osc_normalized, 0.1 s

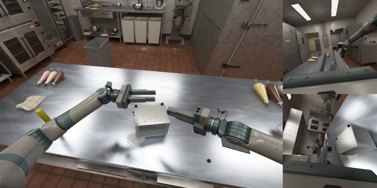R 525 -73 280, 46 85 -26, -6 -26 -96, 18. L 553 22 346, 0 -99 15, -100 0 0, 34. Camera 136 12 752, 71 11 -69, 15 -99 0

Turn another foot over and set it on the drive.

[0.021, 0.038, 0.078, 0.103, -0.016, 0.014, 0.85, -0.011, -0.003, 0.016, -0.021, -0.004, -0.006, 0.47]
